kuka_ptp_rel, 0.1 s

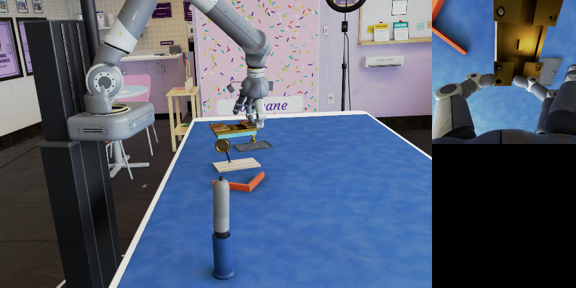R joints -30 27 -15 108 0 59 -130, 533 170 158, -8 7 -99, -48 87 10, 35, tips 0 -31 158, 30 124 157, 0 28 160, -30 122 159. Torso joints 723. Base. Camera 780 -1210 504, -26 92 -28, 96 26 -6

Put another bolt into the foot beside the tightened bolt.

PTP_REL {A1 -0.05, A2 -0.48, A3 -0.05, A4 -0.14, A5 -0.47, A6 0.69, A7 0.03}
GRIP(36.1)
